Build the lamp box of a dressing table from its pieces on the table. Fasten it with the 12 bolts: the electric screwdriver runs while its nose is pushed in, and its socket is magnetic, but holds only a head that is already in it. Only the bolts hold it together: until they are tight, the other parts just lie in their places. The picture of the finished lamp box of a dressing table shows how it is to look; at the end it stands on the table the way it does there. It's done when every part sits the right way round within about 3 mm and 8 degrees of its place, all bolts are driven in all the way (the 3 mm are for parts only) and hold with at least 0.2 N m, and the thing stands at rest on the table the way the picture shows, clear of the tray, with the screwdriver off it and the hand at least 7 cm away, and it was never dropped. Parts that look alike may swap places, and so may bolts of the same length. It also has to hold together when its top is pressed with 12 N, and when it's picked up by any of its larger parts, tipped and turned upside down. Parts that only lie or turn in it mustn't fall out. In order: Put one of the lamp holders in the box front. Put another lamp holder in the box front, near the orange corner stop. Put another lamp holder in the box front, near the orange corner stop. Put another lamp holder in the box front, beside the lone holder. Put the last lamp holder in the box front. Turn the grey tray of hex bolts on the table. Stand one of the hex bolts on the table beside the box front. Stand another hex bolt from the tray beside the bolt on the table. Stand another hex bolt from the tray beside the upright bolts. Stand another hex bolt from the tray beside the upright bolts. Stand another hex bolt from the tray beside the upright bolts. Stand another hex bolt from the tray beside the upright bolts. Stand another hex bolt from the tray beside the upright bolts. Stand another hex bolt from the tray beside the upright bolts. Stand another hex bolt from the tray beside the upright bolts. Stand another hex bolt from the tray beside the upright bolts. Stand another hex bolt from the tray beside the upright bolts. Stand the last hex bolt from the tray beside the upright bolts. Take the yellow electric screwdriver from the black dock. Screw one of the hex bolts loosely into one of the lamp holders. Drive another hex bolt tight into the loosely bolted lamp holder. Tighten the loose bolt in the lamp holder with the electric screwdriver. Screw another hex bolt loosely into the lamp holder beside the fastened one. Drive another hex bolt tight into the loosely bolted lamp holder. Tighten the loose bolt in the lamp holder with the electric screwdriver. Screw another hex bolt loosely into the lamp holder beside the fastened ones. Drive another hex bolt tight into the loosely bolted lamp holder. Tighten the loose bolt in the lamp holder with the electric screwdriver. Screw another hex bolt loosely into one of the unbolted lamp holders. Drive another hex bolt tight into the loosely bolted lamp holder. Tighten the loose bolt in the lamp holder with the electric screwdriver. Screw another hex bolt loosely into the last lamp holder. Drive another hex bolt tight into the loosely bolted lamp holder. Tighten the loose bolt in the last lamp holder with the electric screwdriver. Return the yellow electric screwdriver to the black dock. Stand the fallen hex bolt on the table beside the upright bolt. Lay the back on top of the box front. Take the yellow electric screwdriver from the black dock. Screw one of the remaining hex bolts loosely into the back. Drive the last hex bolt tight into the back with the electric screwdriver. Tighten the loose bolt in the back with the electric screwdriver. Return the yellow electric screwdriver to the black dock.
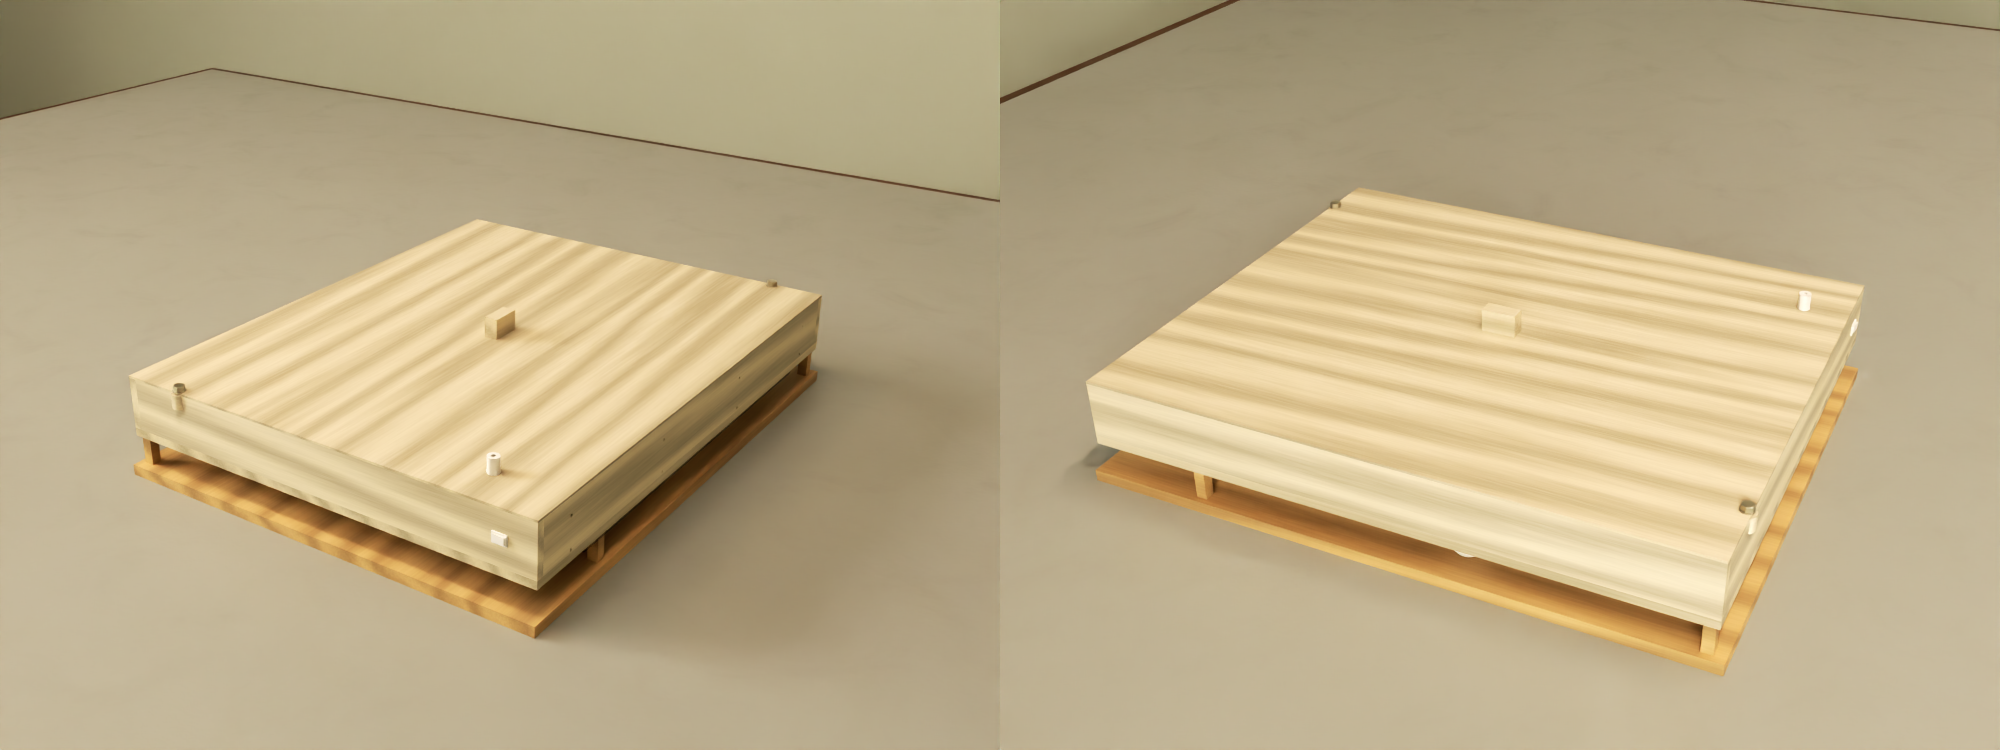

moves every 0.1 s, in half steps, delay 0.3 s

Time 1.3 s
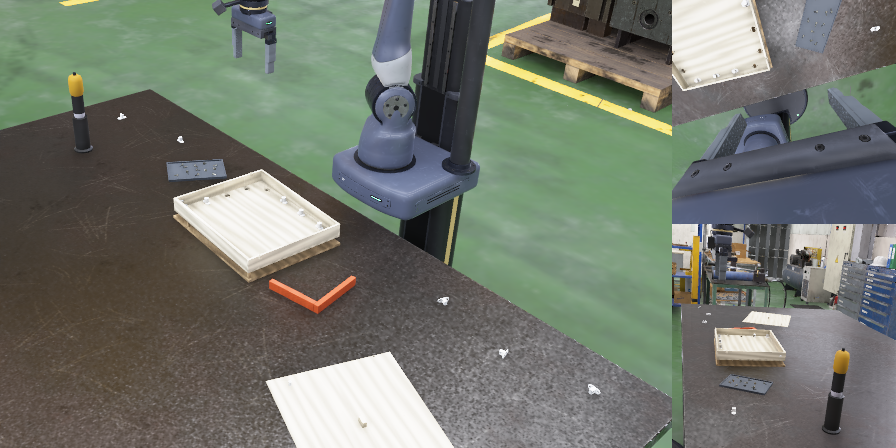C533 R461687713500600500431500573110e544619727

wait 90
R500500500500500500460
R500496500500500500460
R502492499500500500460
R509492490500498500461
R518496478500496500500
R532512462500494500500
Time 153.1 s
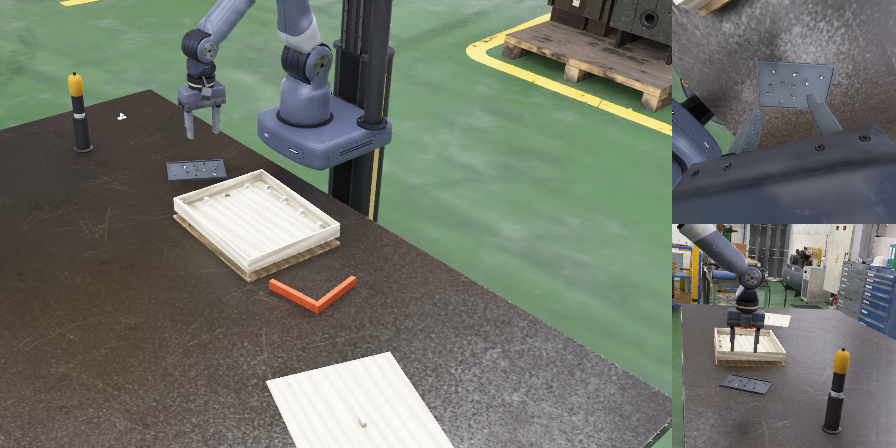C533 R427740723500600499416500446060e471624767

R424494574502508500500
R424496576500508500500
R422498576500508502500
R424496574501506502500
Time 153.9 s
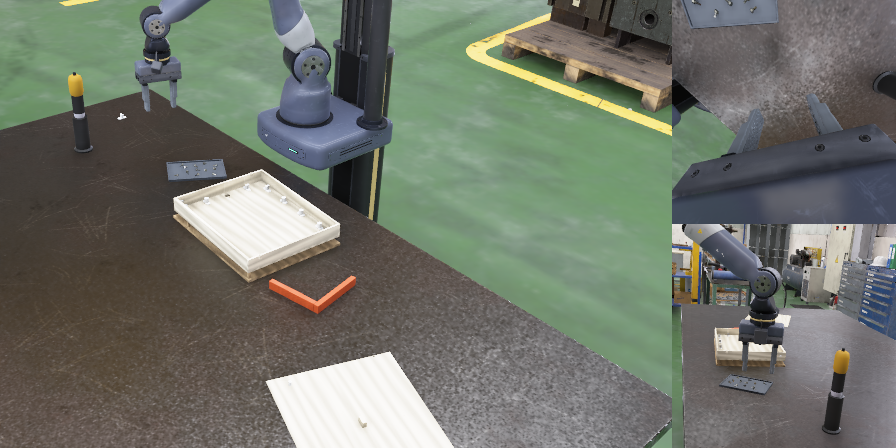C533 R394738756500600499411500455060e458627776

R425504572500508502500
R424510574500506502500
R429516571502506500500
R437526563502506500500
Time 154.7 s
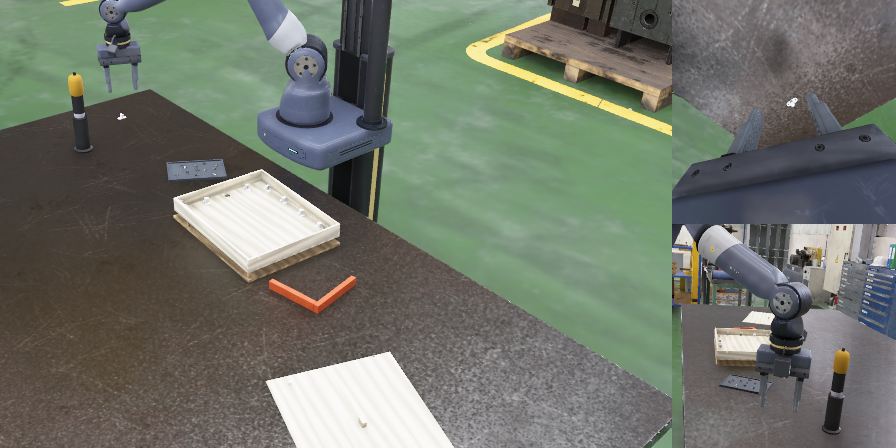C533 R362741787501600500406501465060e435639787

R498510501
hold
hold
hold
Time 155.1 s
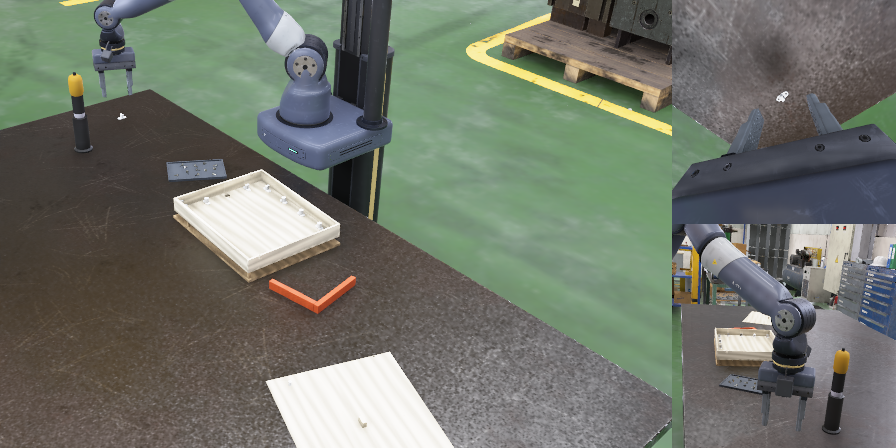C533 R358747792500600500406500467060e430644789

hold
hold
R502500500
hold
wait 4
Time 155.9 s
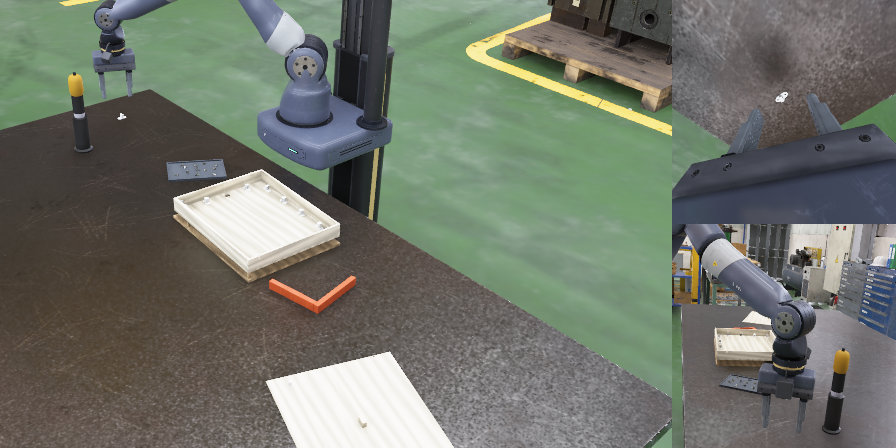C533 R358748792500600500406500467060e430644789

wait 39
R502498500500502500460
R502500500500508500460
R502502500500516500462
R501506502500530500500
R502512507500544500500
R502518509500554500500
R502520509500560500500
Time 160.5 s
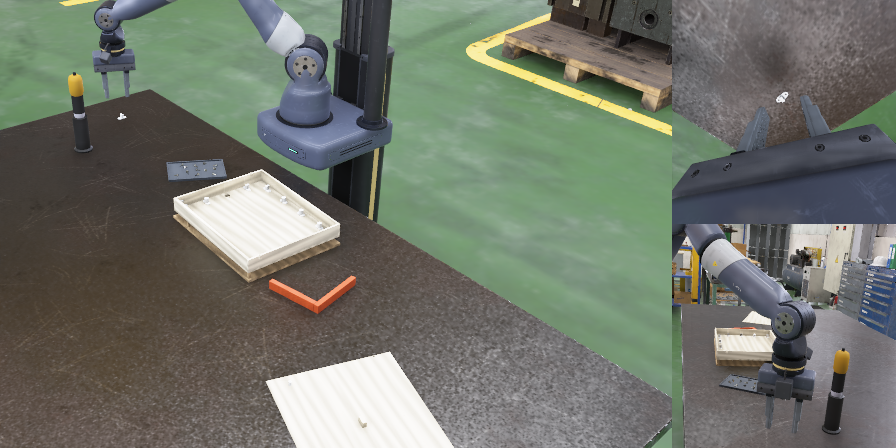C533 R358748792500600500404500473039e429644789

R502522507500560500500
R504522507500560500500
R504522509500562500500
R504522509500562500500
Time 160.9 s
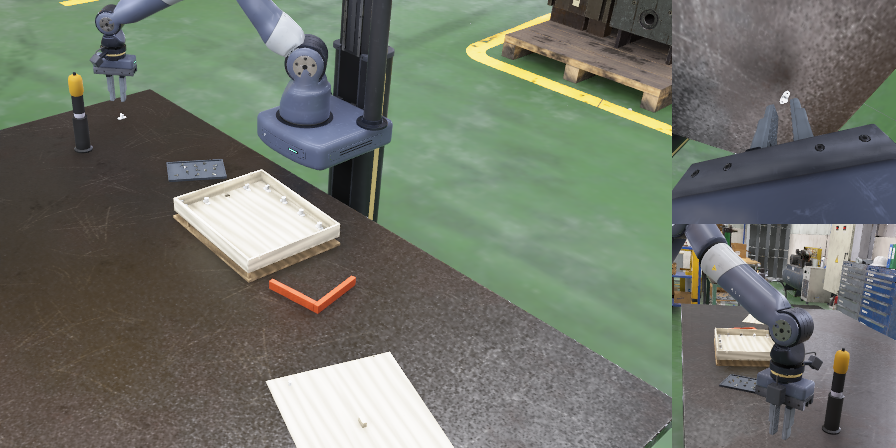C533 R358752793500600500401500511019e428646790

R502522507500556500500
R503520505500548500500
R501516502500532500500
R501510502500518500500
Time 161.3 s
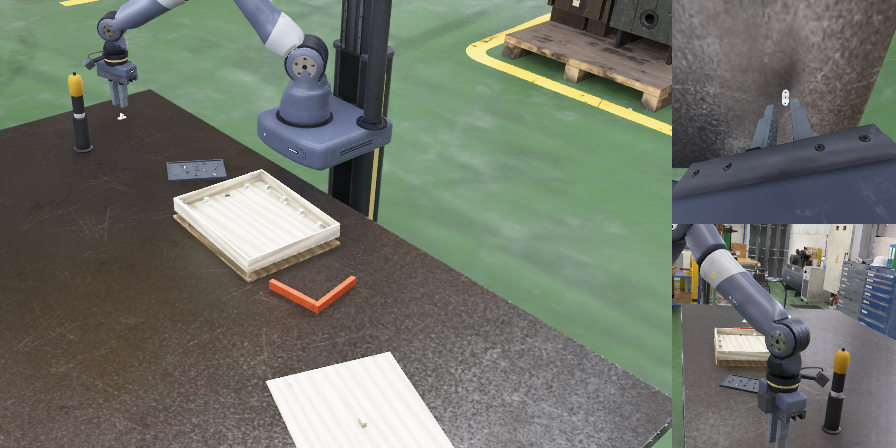C533 R359757795500600500416500554019e426647791

hold
hold
hold
hold
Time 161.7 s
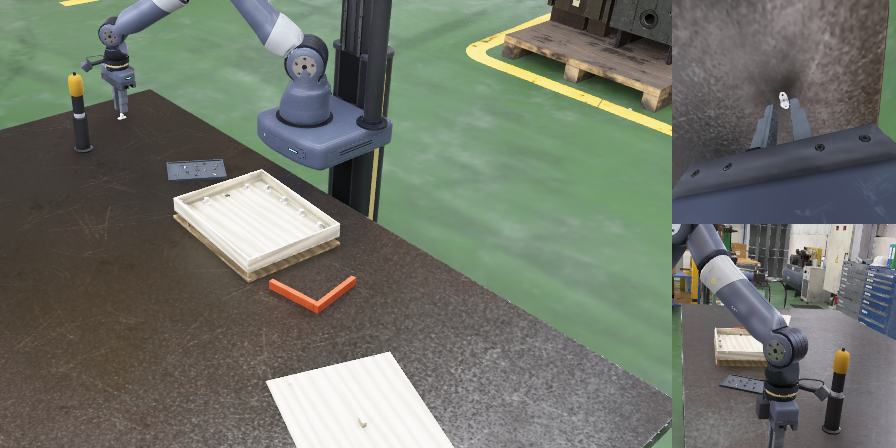C533 R359761796500600500433500574019e425649791

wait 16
R500498500500500500497
R500504500
R502514500
R502522499
R502524499
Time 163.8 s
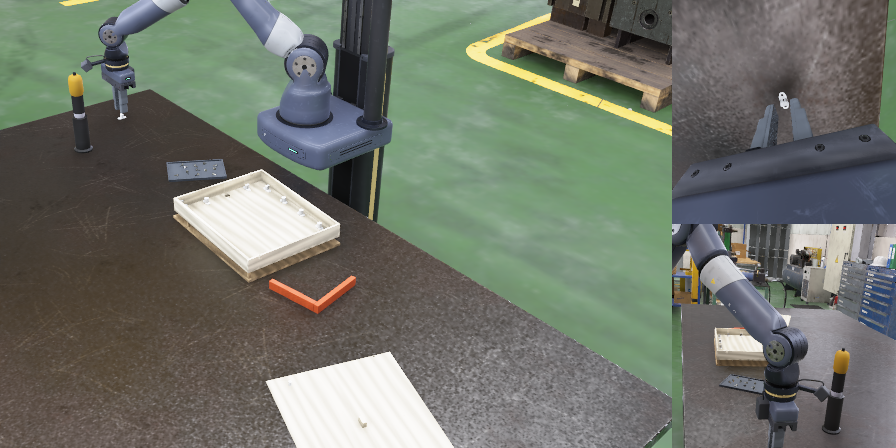C533 R359761796500600500433500574016e425649791

R502516500
R500506500
hold
hold
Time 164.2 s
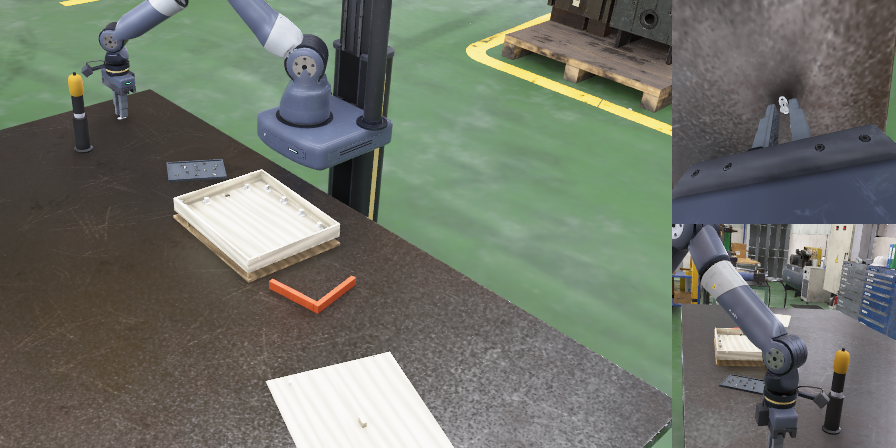C533 R359765796500600500433500574016e423651791

R502498500
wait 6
R502498500500500500497
hold
R500498500500500500497
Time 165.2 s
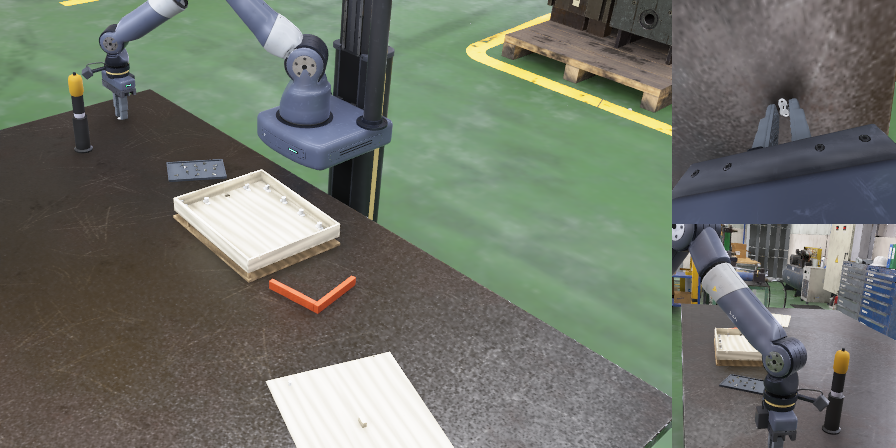C533 R359766796500600500433500574016e422652792

hold
R502500500500500500497
hold
hold
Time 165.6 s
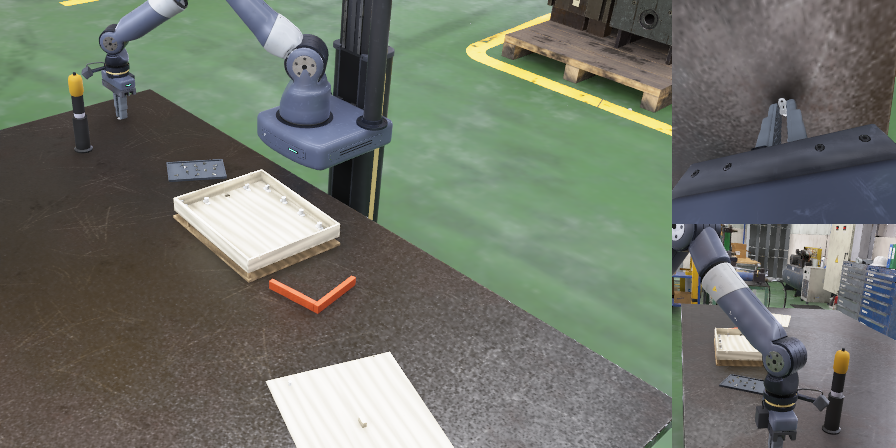C533 R359766796500600500433500574010e422652792

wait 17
R502498500
R502494500
R500482498
R503466497500502502500
R512452482500508502500
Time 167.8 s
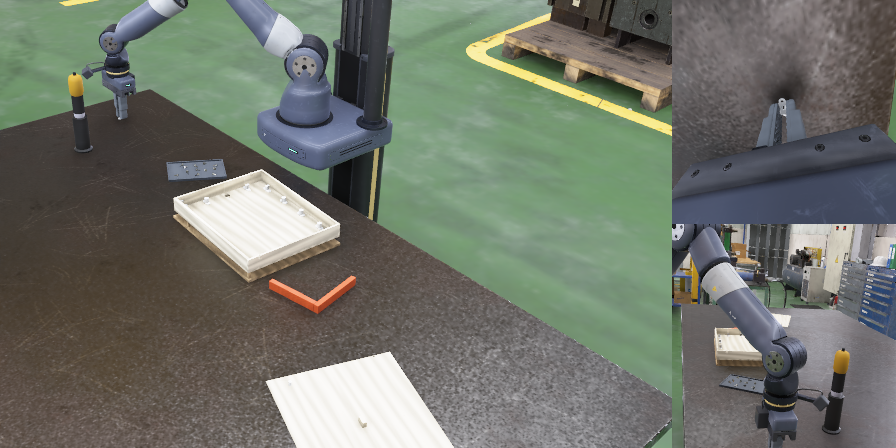C533 R359766796500600500433500574009e422652792

R535448459500516500500
R550454438500524498500
R561462424500532500500
R565472419500534500500
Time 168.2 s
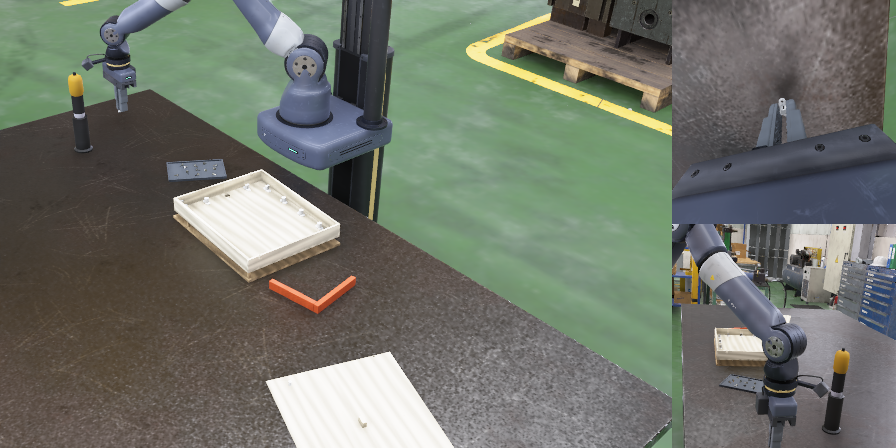C533 R361758793500600500436500577009e426648791

R567480417500532500500
R567484417500532500500
R568486416500534498500
R568488416499534498500
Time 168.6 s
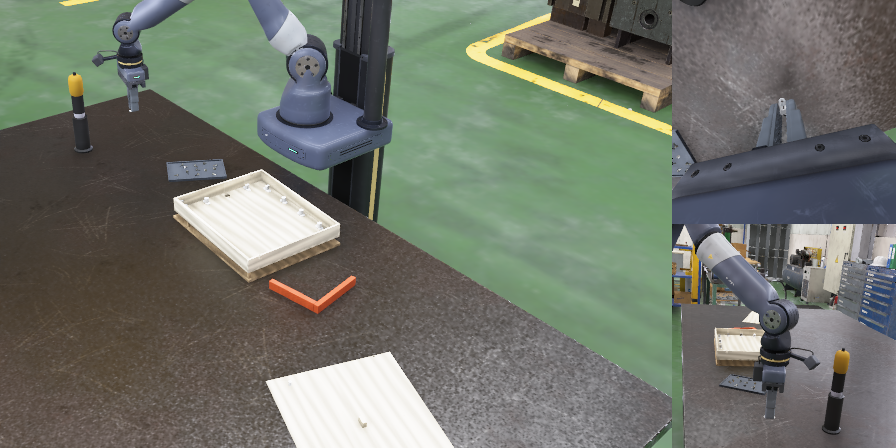C533 R374751776499600500456499590009e437638783

R568490416498534500500
R567492417498534500500
R568492416498534500500
R568492416500534500500
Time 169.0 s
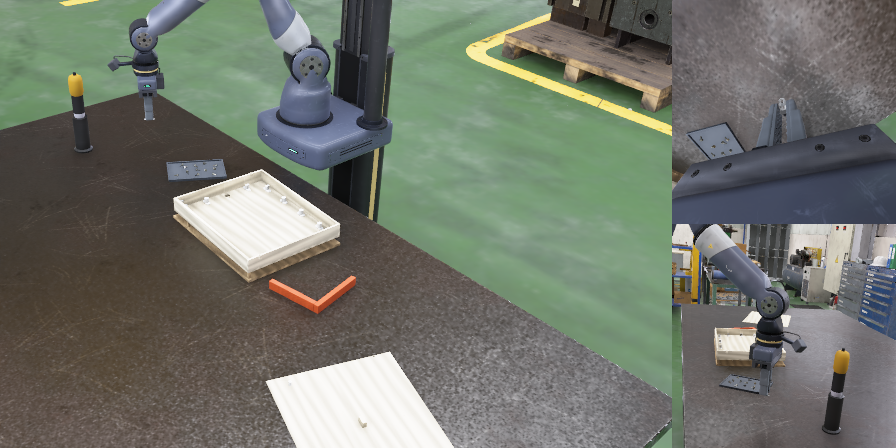C533 R388748758500600501480499598009e447632775

R565492419500534500500
R567492419499534498500
R567492419499534498500
R570492416498534500500
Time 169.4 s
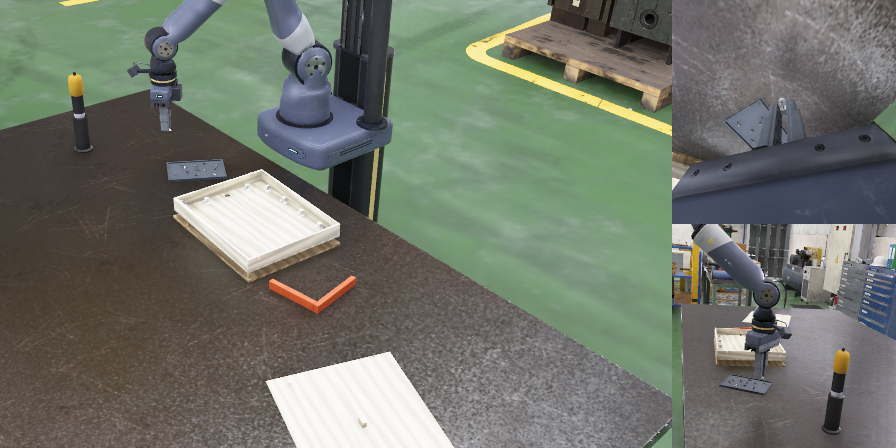C533 R403747739499600501506499600009e456629768

R568492416498534500500
R567492417498534500500
R567494417498536500500
R567496417499534498500
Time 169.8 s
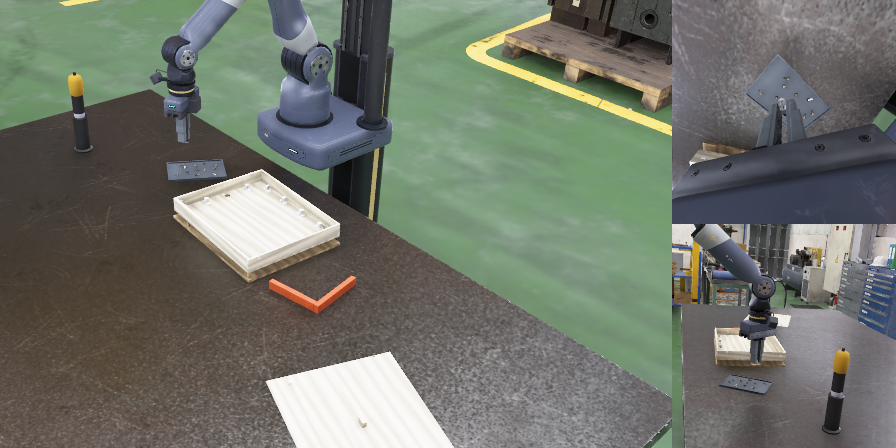C533 R418745721500600501531499595009e463628762

R565498417499534498500
R563502417500534500500
R565506419500534500500
R561518424498532500500
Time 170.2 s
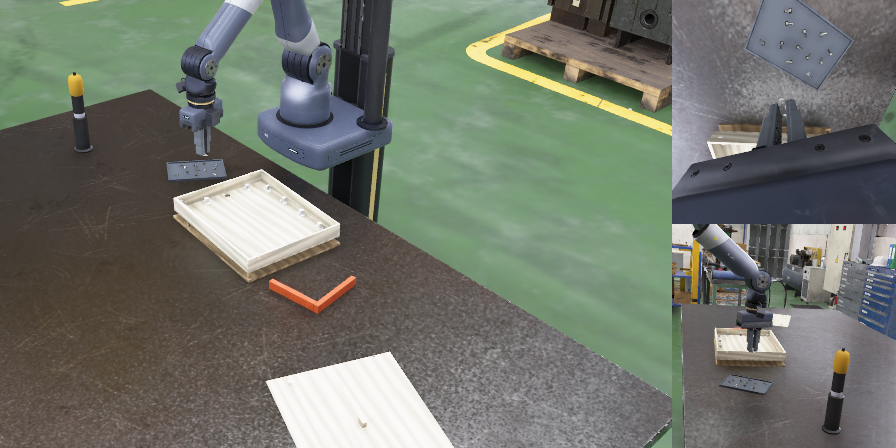C533 R433744703500600501554499584009e468628755

R548532436498526500500
R534542453498518500500
R515544479499510498500
R500534500
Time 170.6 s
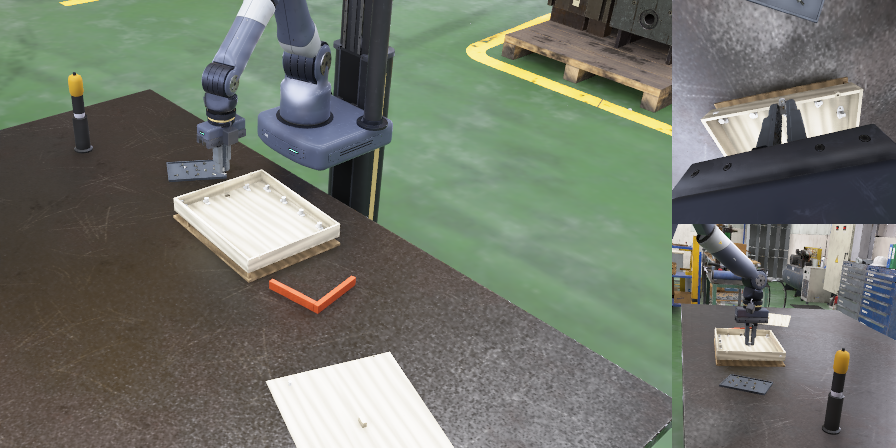C533 R446747685500600501573500568010e472632745

R497520505
R499510504
hold
hold
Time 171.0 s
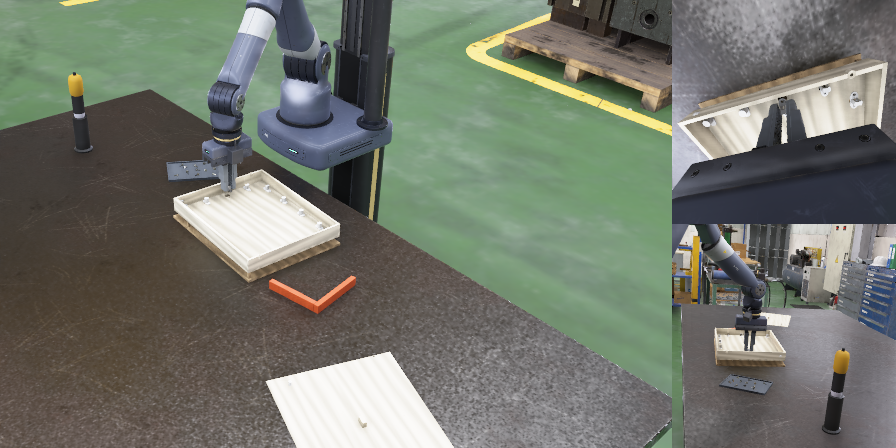C533 R449755681501600501577499563010e472637737

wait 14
R500502502
R497506503
R497510503
R497512503
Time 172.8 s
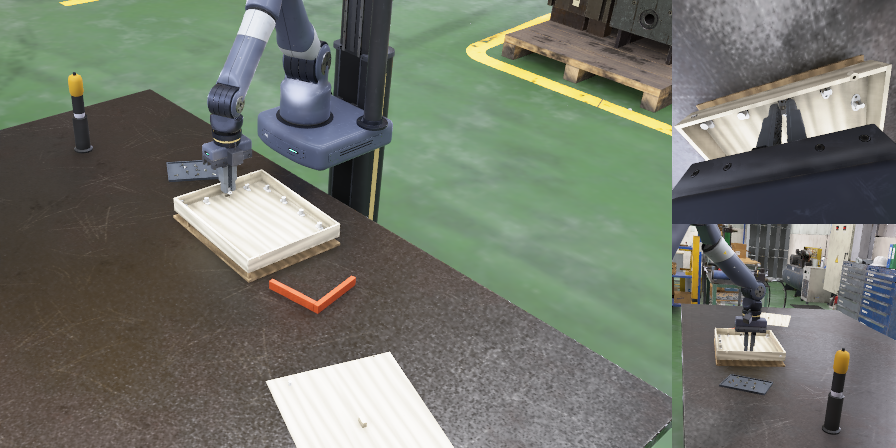C533 R449756681501600500577499563010e471637736

R497510503
hold
R500500502
hold
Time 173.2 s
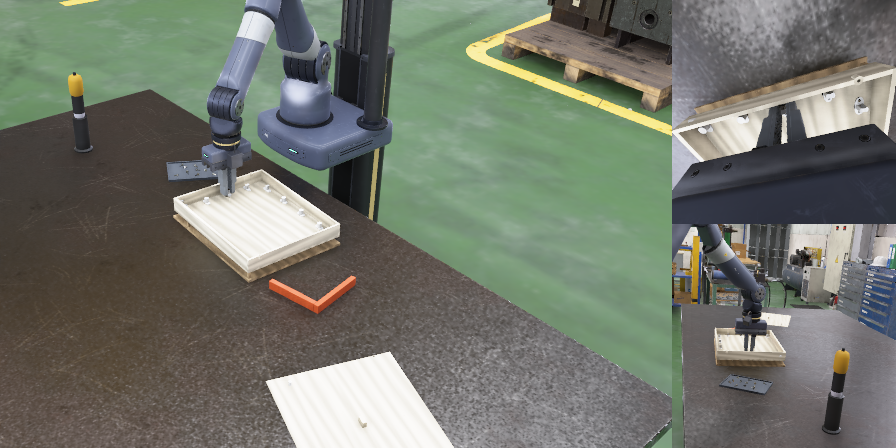C533 R448758681501600500577499563010e470638735

R500498502500500502506
hold
hold
hold
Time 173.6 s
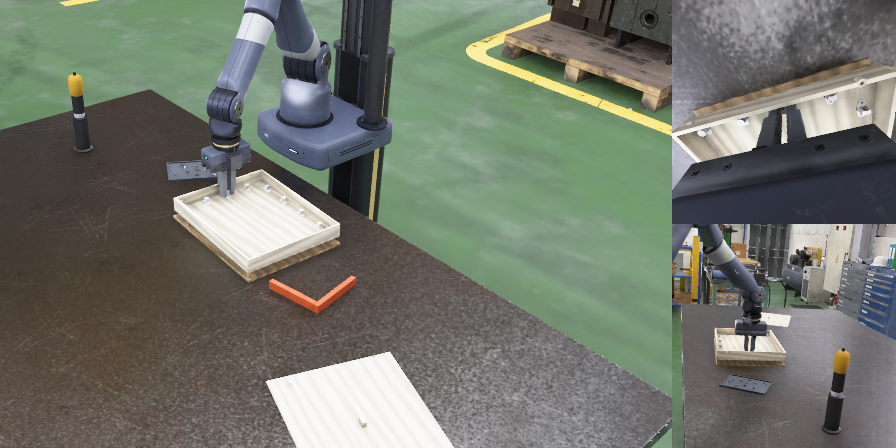C533 R448759682501600500577499563010e470639735

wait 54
R500496502
R500490502
R500478502
R499464504500498500540
R488448518500494500540
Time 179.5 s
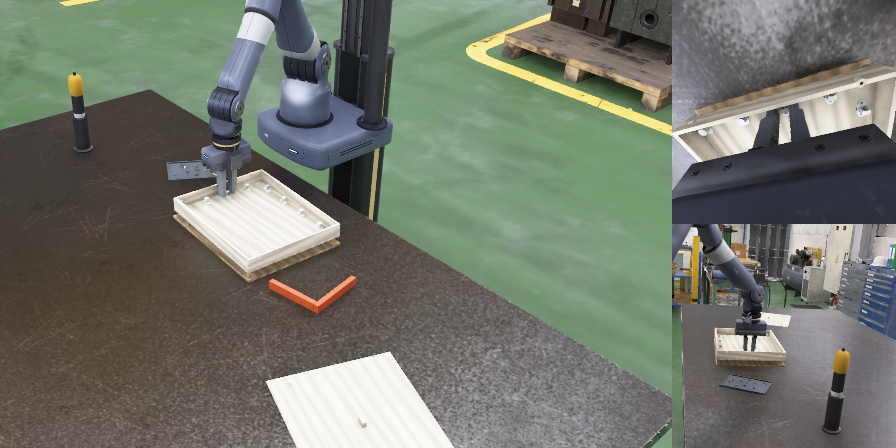C533 R448759682500600500577500563016e470638735

R475436535500486500540
R460442556500478500540
R450458572500474500540
R444472579500470498540
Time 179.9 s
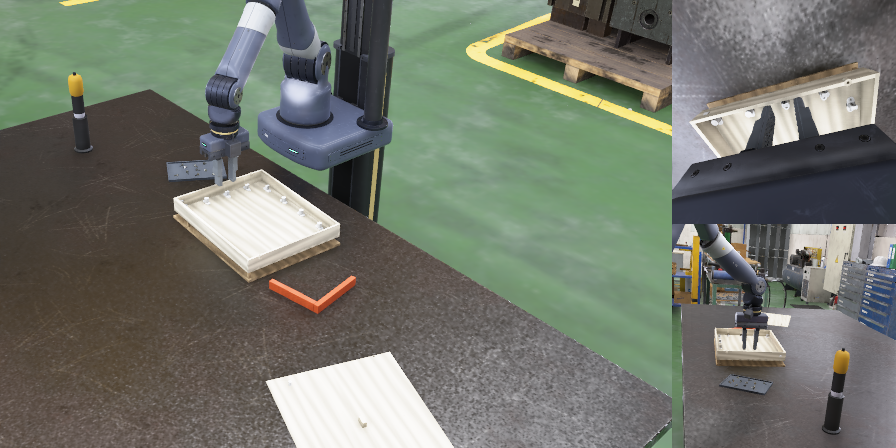C533 R446750684500600500575500566032e472635740

R441480581500468500540
R441486584502468500540
R441490584502470500537
R438490588500468500500
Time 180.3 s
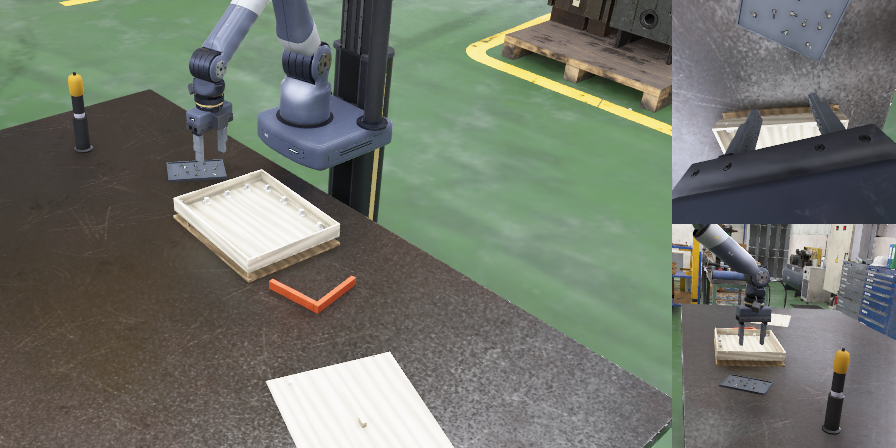C533 R435741699501600500559500580068e471629752

R441492584500468500500
R439492584501468502500
R441494584501468502500
R441494584502468500500
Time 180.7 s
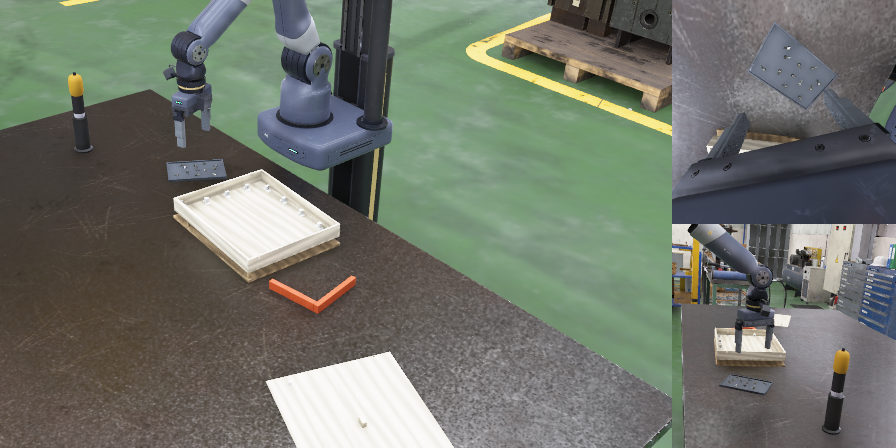C533 R422739718501600500539500592104e468626762

R441496584502468500500
R441500584500468500500
R441502584500468500500
R441508582501468502500
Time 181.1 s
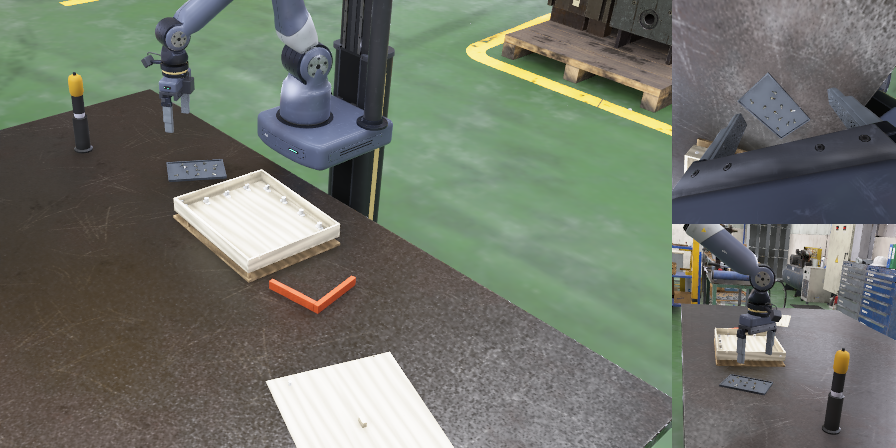C533 R409738736500600500516500599110e465625769

R443516581501468502500
R450526570502472500500
R460536554502478500500
R476538533500486500500
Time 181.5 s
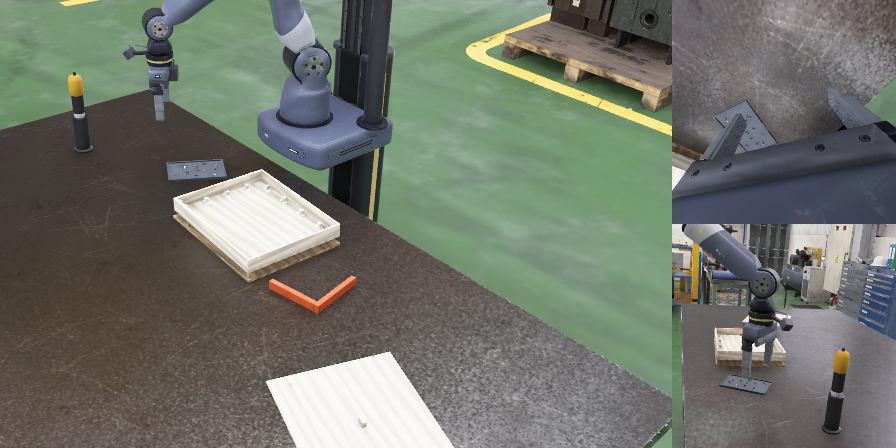C533 R396739754500600500491500600110e459626775

R486534515500494502500
R495524505
R500514502
hold
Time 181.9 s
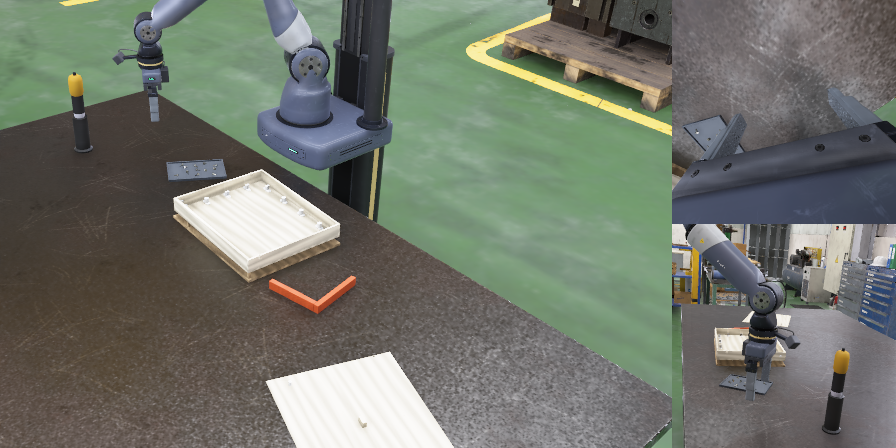C533 R389746765501600500477500597110e450630778

hold
hold
hold
hold
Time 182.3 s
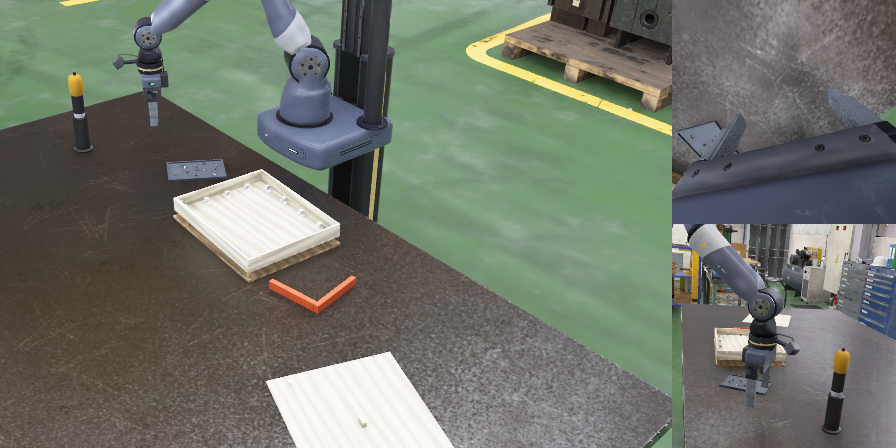C533 R389749765500600500477500597110e448631777

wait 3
B500505500
B500517500
B500531500
B500543500
B501553500
B501558500
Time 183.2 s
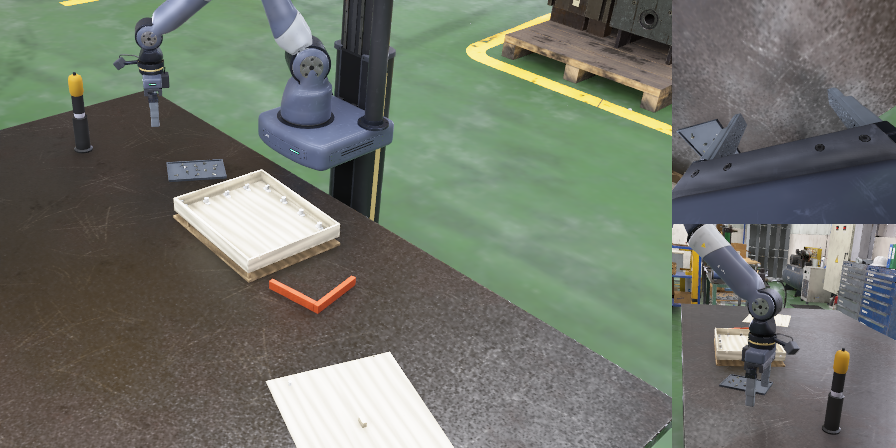C533 R390749763500600500477500597110e450631775

B500560500
B500560500
B500555500
B500549500
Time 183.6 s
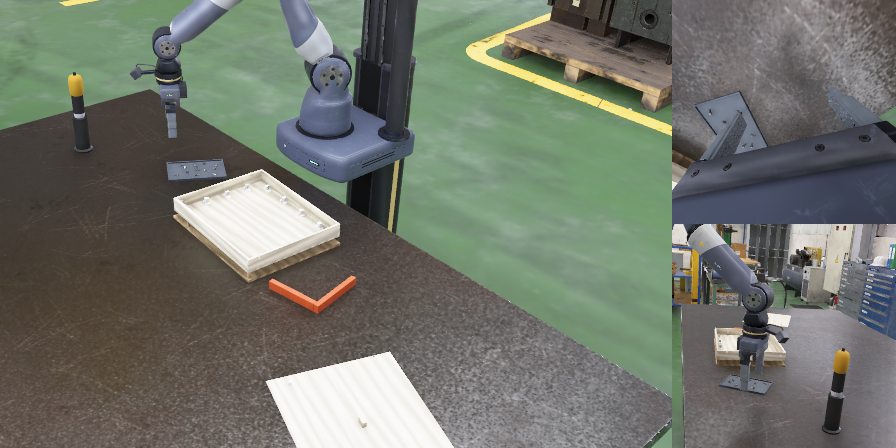C533 R405749746500600500477500597110e465631759

B500539500
R500500502 B500527500
B500513500
hold
